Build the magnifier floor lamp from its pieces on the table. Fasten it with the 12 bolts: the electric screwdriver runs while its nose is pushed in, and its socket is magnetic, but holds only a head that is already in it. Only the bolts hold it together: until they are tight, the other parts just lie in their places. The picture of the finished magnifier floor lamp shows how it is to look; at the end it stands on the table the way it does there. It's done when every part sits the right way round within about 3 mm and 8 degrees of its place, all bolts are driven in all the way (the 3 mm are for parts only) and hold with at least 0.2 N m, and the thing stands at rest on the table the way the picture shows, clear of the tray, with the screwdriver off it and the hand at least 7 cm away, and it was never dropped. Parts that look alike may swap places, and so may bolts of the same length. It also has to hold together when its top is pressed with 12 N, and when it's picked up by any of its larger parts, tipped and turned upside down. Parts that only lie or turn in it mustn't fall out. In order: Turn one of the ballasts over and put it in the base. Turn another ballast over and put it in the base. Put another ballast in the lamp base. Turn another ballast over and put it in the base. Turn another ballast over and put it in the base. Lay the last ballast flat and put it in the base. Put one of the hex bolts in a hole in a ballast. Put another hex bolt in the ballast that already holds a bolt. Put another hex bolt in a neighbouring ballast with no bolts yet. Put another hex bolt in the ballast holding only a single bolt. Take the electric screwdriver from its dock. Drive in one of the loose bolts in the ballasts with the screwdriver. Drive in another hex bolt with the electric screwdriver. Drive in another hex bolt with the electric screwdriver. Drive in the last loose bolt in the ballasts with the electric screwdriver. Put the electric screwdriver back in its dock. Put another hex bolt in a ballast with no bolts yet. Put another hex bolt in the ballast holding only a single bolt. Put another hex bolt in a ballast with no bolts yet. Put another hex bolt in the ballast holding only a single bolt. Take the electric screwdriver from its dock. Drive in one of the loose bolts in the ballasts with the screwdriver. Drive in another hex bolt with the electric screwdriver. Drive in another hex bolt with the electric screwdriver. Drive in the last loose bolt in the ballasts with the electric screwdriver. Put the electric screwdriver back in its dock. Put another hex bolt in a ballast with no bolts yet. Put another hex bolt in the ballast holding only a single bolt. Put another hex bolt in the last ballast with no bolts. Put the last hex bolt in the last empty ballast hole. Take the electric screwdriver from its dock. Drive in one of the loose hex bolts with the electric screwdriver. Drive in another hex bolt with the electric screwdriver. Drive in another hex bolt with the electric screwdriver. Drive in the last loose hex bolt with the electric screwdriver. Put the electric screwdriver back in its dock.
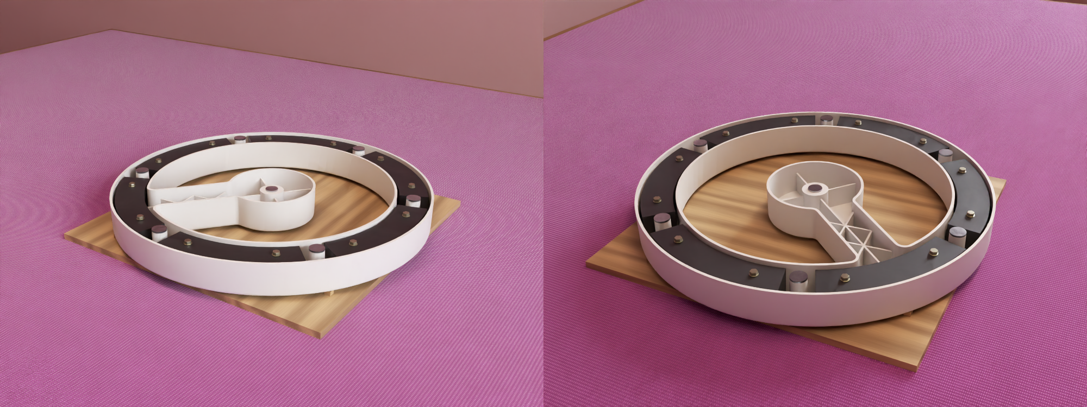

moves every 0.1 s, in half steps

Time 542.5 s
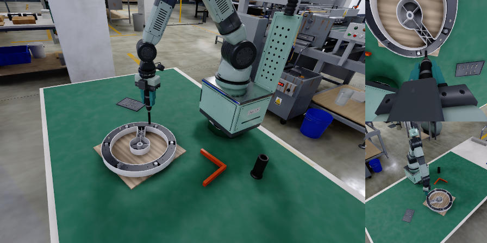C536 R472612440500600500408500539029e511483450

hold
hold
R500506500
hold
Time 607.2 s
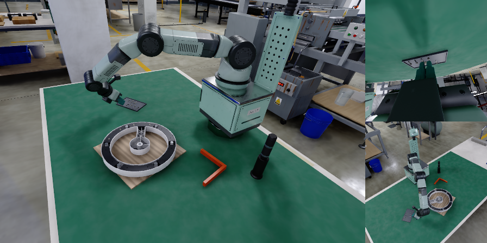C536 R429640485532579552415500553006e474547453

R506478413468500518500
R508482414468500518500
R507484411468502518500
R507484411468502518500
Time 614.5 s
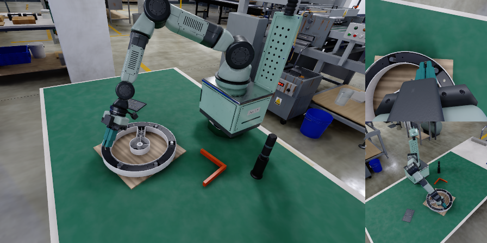C536 R435638397471582451415502552006e479524466

hold
R498504499
hold
R500502500
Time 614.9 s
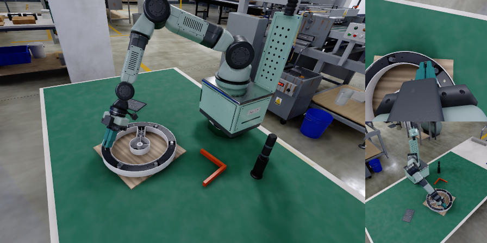C536 R435639397471582451415502552006e479525466

R500502500
R502502501
R502502501
R499502502
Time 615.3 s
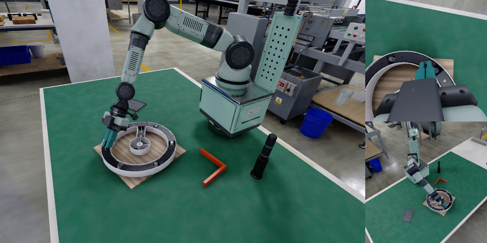C536 R435639397471582451415501552006e479525466

R499504502
R500504500
hold
hold
R500502500
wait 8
R500502500500500500514
R500502500500500500505
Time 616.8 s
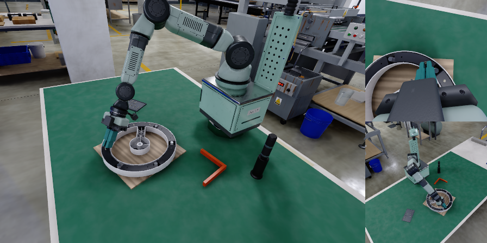C536 R435639397471582450415502552006e479525466

hold
hold
hold
hold
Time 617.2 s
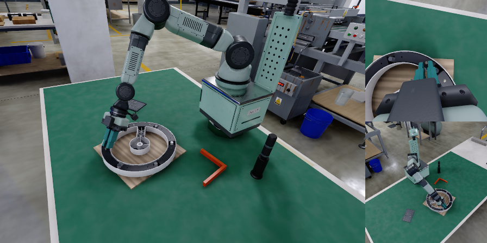C536 R435639397471582450415502552011e479526466

hold
hold
hold
hold
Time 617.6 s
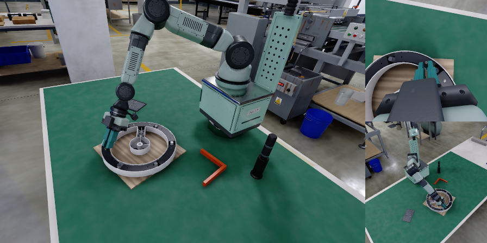C536 R435639397471582450415502552011e479526466

hold
hold
hold
hold
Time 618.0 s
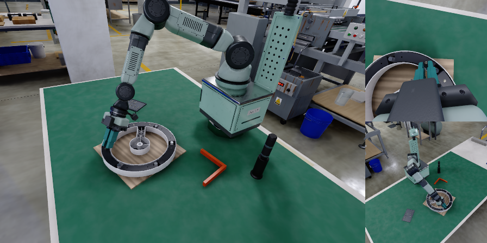C536 R435639397471582450415502552011e479526466

hold
hold
hold
hold
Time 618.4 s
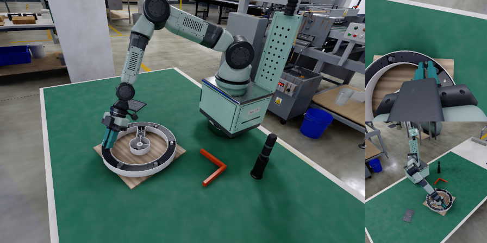C536 R435639397471582450415502552011e479526466

hold
hold
hold
hold
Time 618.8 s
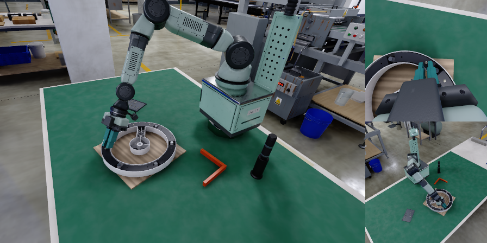C536 R435639397471582450415502552011e479526466

hold
hold
hold
R499496502
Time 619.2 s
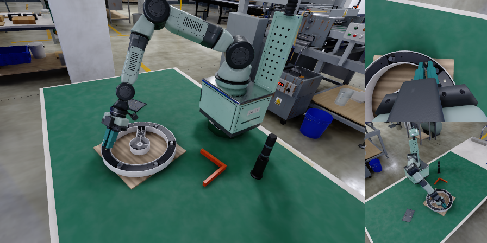C536 R435639397471582450415502552011e479526466

R500490511504500499504
R503486522508500495500
R503484539514500490500
R504486559521500489500
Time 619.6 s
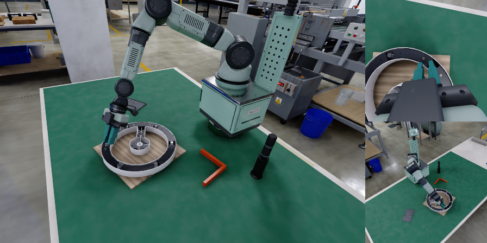C536 R435637402474586455415502552015e481520465

R506486572526498486500e519458482
R507490581530498481500
R507494587533500480500
R506494589532500482500
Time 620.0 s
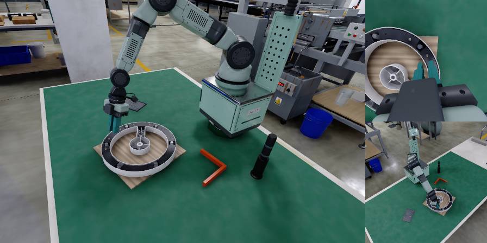C536 R437635419486596474415501552015e484513461

R505496591532500482505
R505498587532500482500
R507500587533500480503
R508502590533500480500
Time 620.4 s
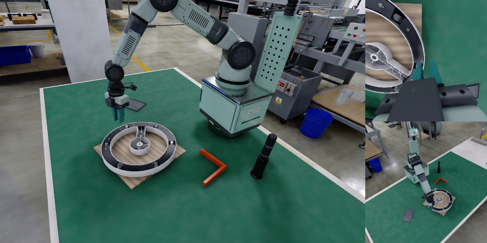C536 R438634438499600497415501552020e485511457

R508504590533500480500
R507504587532498482500
R504506589532498482503
R504506589532498482500
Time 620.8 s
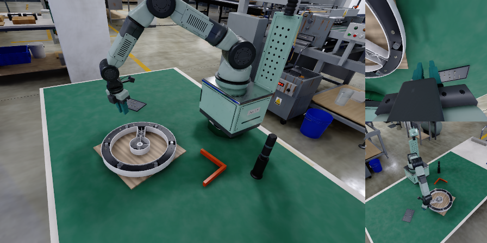C536 R439635457513597520415501552018e483516454

R507508587532500482504
R507512586532500482500
R507514587535498481500
R505514587532498482500
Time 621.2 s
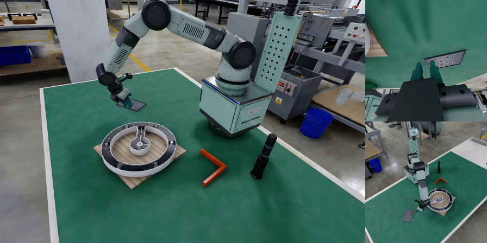C536 R441637476526587542414500552022e480525451

R505514587532500482500
R507518587532500482506
R506518579530498483503
R505516568526498486500
